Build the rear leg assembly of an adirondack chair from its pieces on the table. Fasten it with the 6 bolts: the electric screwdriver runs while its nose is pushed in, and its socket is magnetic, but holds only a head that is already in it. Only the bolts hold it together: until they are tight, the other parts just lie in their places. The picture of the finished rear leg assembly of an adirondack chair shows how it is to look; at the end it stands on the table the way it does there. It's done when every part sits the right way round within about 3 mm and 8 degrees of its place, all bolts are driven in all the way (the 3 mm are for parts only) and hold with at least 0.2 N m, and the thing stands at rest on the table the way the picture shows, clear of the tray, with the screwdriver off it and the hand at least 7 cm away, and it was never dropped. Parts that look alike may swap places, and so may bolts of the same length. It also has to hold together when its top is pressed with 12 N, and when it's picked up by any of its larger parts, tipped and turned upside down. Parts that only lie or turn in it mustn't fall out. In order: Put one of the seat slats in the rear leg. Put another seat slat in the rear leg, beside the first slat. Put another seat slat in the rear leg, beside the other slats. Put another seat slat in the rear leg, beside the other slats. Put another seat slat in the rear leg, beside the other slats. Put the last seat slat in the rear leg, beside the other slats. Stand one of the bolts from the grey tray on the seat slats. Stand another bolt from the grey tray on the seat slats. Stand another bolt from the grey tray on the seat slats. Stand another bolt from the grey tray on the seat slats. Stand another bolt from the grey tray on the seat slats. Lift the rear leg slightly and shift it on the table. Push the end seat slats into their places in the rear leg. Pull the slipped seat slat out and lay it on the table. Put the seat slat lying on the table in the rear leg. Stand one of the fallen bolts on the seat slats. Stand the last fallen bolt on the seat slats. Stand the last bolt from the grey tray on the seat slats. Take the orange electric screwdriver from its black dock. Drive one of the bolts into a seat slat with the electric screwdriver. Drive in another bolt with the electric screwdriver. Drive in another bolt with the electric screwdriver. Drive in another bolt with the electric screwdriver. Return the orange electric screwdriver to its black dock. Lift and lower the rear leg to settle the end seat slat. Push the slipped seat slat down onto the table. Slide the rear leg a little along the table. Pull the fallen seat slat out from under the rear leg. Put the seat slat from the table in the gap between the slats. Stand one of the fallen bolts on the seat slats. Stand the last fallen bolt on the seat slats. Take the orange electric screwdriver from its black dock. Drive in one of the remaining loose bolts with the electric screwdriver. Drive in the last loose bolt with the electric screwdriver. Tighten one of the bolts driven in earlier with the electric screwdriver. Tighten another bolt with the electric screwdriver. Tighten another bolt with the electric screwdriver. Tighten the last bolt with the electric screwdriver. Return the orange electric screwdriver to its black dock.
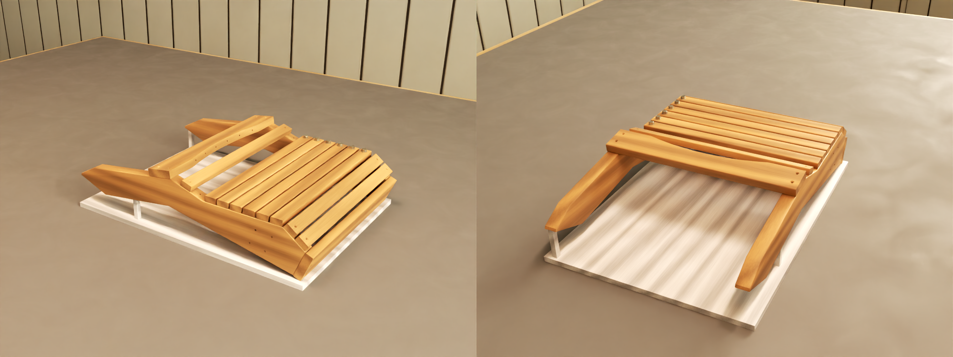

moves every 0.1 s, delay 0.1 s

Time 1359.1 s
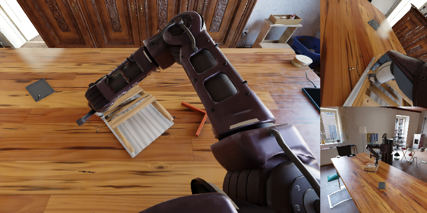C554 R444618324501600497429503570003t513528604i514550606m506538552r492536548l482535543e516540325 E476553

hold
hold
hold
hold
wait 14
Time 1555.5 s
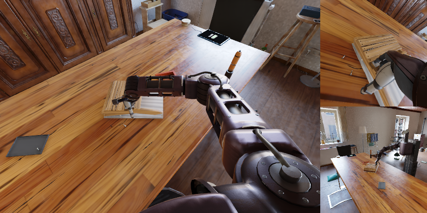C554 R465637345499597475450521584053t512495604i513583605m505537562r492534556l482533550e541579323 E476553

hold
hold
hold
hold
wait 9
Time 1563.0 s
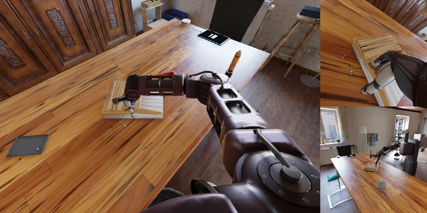C554 R465636345499597475450521584053t512495604i513583605m505537562r492534556l482533550e542578324 E476553

R500478493
R500476490
R500481491
R499488494
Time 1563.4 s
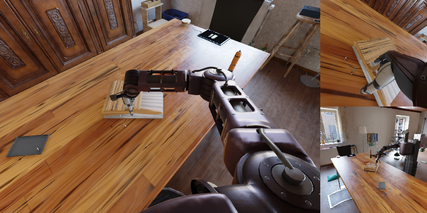C554 R466628343499597475450521584053t512495604i513583605m505537562r492534556l482533550e544575325 E476553

R499495496
hold
hold
hold
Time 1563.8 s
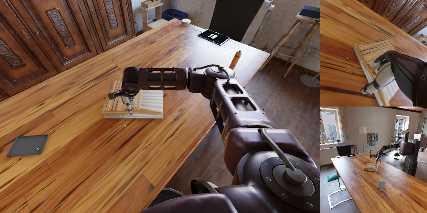C554 R466625342499597475450521584053t512495604i513583605m505537562r492534556l482533550e544573325 E476553

hold
R499499499
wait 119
Re501503503
hold
R500499499e501509503
Re501509503
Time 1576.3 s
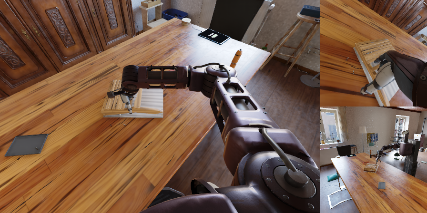C554 R466623342499597475450521584053t512495604i513583605m505537562r492534556l482533550e544572325 E476553

Re501512504
Re500510503
R499498499e500511503
Re500511503
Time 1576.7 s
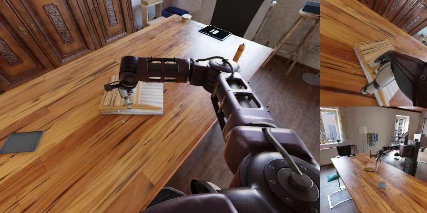C554 R466614342499597475450521584053t512495604i513583605m505537562r492534556l482533550e545567326 E476553

Re500512503
Re500512502
Re499512502
Re499512502
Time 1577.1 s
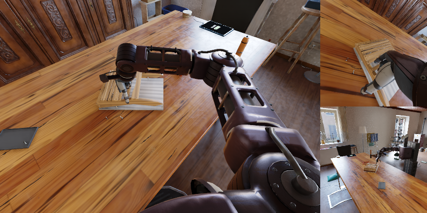C554 R466605342499597475450521584053t512495604i513583605m505537562r492534556l482533550e544563327 E476553

hold
hold
hold
R500501499e500505502
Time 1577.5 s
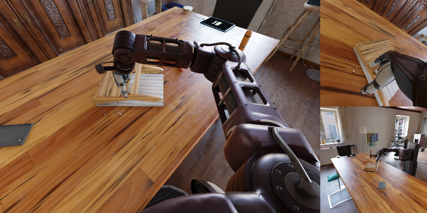C554 R466598342499597475450521584053t512495604i513583605m505537562r492534556l482533550e544559328 E476553

hold
R500501499
hold
hold
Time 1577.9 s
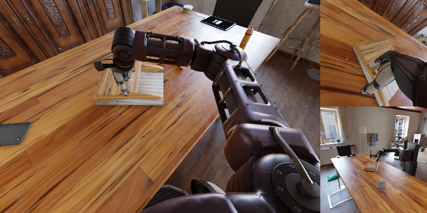C554 R466596342499597475450521584053t512495604i513583605m505537562r492534556l482533550e544558328 E476553

hold
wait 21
R499500499t501505499i500493496
R499500499500501500500t501511493i500488489e501495500
R499502498501503500500t500514487i500488486e501491501
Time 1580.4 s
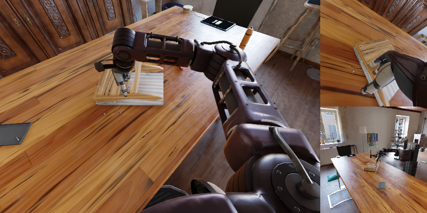C554 R466596342499597475450521584051t513496604i513581605m505537562r492534556l482533550e544558328 E476553

R499503497501507501500t500511488i501491489e502489501
R499506495502511502500t500509492i501491495e501491500
R499507495503515502500t500509497i501490499e499490500
R498510493503517502500t501513499i501488500e496490500
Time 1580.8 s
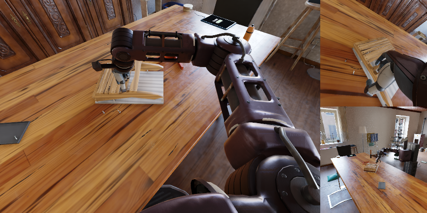C554 R465596341496597476457520588028t513511592i513566592m505537562r492534556l482533550e544553328 E476553

R497513492503519502500t501511499i501489500e493492501
R496512492504519503500i501495500e490492501
R496512492504519502500i501497500e487493501
R496509492504519502500t500502500e484489501
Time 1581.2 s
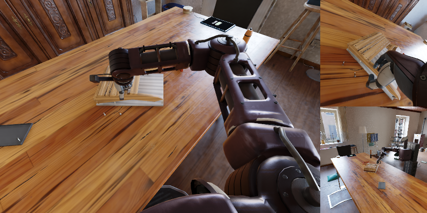C554 R464603339487598482479515597009t514524590i515554592m505537562r492534556l482533550e542552328 E476553

R497511492504520501500t500499499i501492497m500500499r500500499e480486500
R497512492504520501500t501510495i503485492m500500497r500500497l500500498e476481499
R497512493504519501500t502518490i504480487e472479497
R496512493504519501500t502515493i503489493m500500497e468479495
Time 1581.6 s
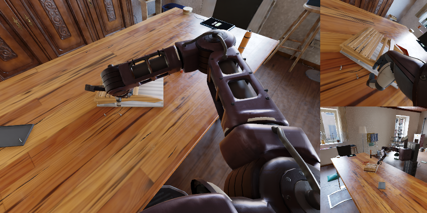C554 R462610336482598492505509599003t514526589i516547589m505537561r492534555l482533549e534549328 E476553

R496510493505519500500t500495504i498511506m500500502r500500502l500500502e465478492
R496512492505520500500m500500502r500500502l500500501e462481490
R496512492504520499500l500500502e462485489
R496512493504518499500m500500502r500500501e465490489
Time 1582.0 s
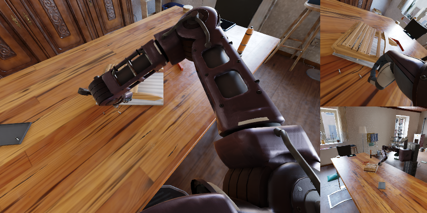C554 R461611334480598503530504595000t515530589i516548590m505537561r492534555l482533549e521538326 E476553

R497515494504515499500e469497490
R498518495503511500500e476503492
R499520497501506500500e482506494
R500521498500503500500
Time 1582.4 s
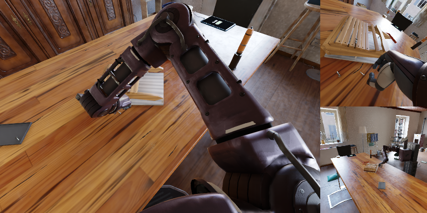C554 R460618333482598511550499587006t515526591i515552592m505537562r492534555l482533550e509537322 E476553

R501516499
R500511498
R500506498
R500502499
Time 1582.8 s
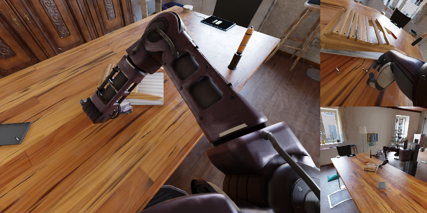C554 R460624332482598512552499585006t515526591i515552592m505537563r492534555l482533550e506540321 E476553

hold
hold
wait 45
R499500500500499500500
R497501501500497500500
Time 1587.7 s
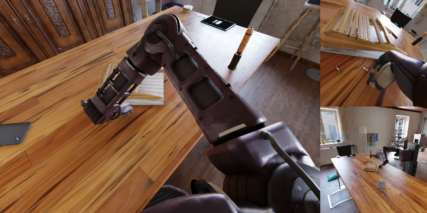C554 R460625332482598512552499586006t515526591i515552592m505537563r492534555l482533550e506540321 E476553

R495504504501494500500
R493506507501491500500
R493508507500490500500
R494508505500493500500
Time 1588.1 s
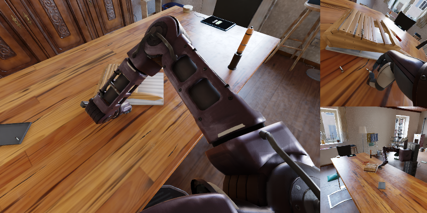C554 R458627334481598511544499590006t515526591i515552592m505537563r492534555l482533550e506541322 E476553

R497506502500496500500
R498503500
hold
R500500499
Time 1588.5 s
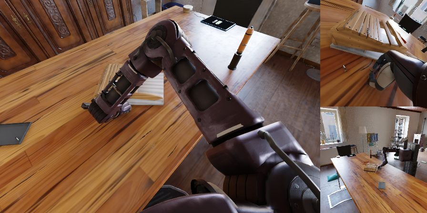C554 R457629336481598509539499592006t515526591i515552592m505537563r492534555l482533550e506543322 E476553

R500500499
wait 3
R500500499
R500501499
R500502500
hold
